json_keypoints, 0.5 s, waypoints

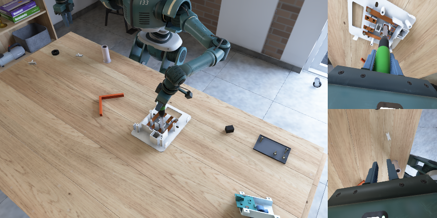R 328 -311 266, -1 1 -100, -97 -26 0, 24. L 478 411 183, 5 -33 -94, 99 17 0, 35. Base. Camera 1104 867 1027, -55 -38 -75, -57 82 0
{"right": {"points": [328.4, -312.3, 386.1, 349.1, -305.5, 266.0, 306.3, -316.8, 266.1]}, "left": {"points": [471.8, 450.2, 296.1, 505.2, 415.3, 182.9, 451.4, 406.3, 183.0]}, "base": [0.0, 0.0, 0.000]}

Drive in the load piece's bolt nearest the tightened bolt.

{"right": {"points": [329.8, -311.2, 386.3, 350.3, -304.6, 266.2, 307.5, -315.9, 266.4]}, "left": {"points": [472.3, 450.5, 283.9, 488.2, 412.5, 170.8, 468.5, 409.2, 170.9]}, "base": [0.0, -0.1, 0.000]}
